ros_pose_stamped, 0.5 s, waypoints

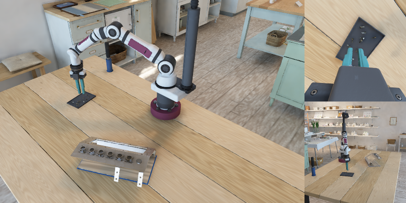R 260 -429 65, 4 4 -100, 60 -80 -1, 13. Camera 838 678 850, -59 -55 -59, -68 73 0
pose: {position: {x: 0.2597, y: -0.4285, z: 0.0646}, orientation: {x: -0.947, y: -0.319, z: -0.027, w: 0.015}}
gripper: {position: 0.0132}

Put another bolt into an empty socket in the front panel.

pose: {position: {x: 0.2449, y: -0.4511, z: 0.0193}, orientation: {x: -0.929, y: -0.371, z: -0.004, w: 0.000}}
